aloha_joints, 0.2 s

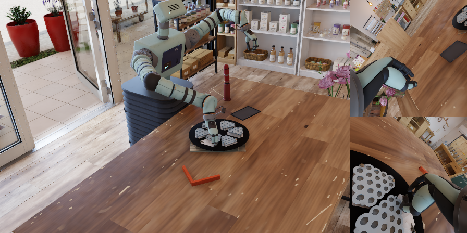R joints 88 62 -95 87 80 -82 131, 611 -328 41, -2 3 -100, 65 -76 -4, 7, tips 15 25 90, 15 54 91, 5 36 62. L joints 58 106 -28 121 114 -76 55, 469 332 295, 0 0 -100, -98 18 0, 10, tips 13 -27 105, 18 -51 105, 3 -50 105. Torso joints 187. Base. Camera 1396 -1573 1007, -55 68 -48, 80 60 -7
[1.010, 1.841, -0.487, 2.120, 1.998, -1.325, 0.952, 0.13, 0.013, -0.027, 0.105, 0.018, -0.051, 0.105, 0.003, -0.050, 0.105, 1.537, 1.077, -1.664, 1.512, 1.399, -1.435, 2.289, 0.09, 0.015, 0.025, 0.090, 0.015, 0.054, 0.091, 0.005, 0.036, 0.062, 0.187, 0.000, 0.000, 0.000]

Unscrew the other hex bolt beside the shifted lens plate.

[1.009, 1.841, -0.487, 2.119, 1.998, -1.325, 0.951, 0.13, 0.013, -0.028, 0.105, 0.018, -0.051, 0.105, 0.003, -0.050, 0.105, 1.538, 1.076, -1.664, 1.512, 1.399, -1.435, 2.289, 0.02, 0.014, 0.030, 0.090, 0.015, 0.050, 0.091, 0.005, 0.037, 0.062, 0.187, 0.000, 0.000, 0.000]
